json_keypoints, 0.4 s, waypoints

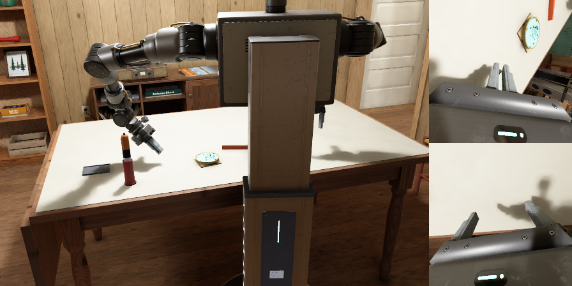R 427 -219 882, 0 0 -100, 37 -93 0, 103. L 351 447 822, -5 -67 -74, -52 -62 59, 8. Base. Camera -1201 170 1509, 92 2 -39, 1 -100 -3
{"right": {"points": [427.4, -218.8, 1002.5, 404.5, -161.5, 882.7, 449.5, -275.6, 882.3]}, "left": {"points": [357.8, 526.6, 911.4, 344.1, 437.9, 830.6, 358.7, 455.4, 813.7]}, "base": [0.0, 0.0, 0.000]}

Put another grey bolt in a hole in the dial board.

{"right": {"points": [427.4, -218.9, 1002.4, 404.6, -161.6, 882.6, 449.6, -275.7, 882.2]}, "left": {"points": [353.6, 451.2, 886.0, 332.8, 346.9, 828.9, 354.7, 352.2, 817.0]}}
